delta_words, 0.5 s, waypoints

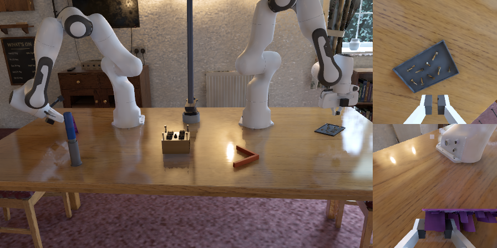R -685 515 1598, 64 58 50, 62 0 -79, 25. L 730 493 1469, -1 100 0, 97 1 25, 8. Camera 585, -1 34 94, 100 4 0

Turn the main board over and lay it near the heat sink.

R up 1 tipaway 0 close 25 L right 10 down 46 away 1 cw 5 open 1
